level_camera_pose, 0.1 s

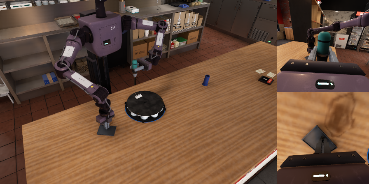R -207 908 733, -2 100 -3, 68 3 73, 5. L -30 643 1035, -76 -5 -65, -65 0 76, 36. Base. Camera 928, 0 64 77, 100 0 0
R448727433498600497568503573005 L493661509424495435435500576036 B500500500

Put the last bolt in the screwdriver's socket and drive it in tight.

R448727433498600497568503573000 L493661509424495435435500576001
